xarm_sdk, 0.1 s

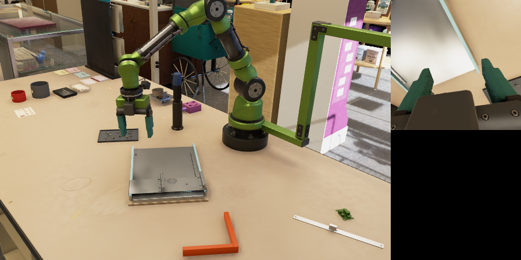R 391 -124 111, -5 4 -100, 61 -79 -6, 78. Camera 991 820 658, -60 -67 -44, -75 66 2
arm.set_servo_cartesian([390.9, -124.1, 111.5, -176.4, 0.7, 37.4])
arm.set_gripper_position(708)

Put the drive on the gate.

arm.set_servo_cartesian([356.4, -162.2, 117.4, -174.8, 1.5, 30.4])
arm.set_gripper_position(732)
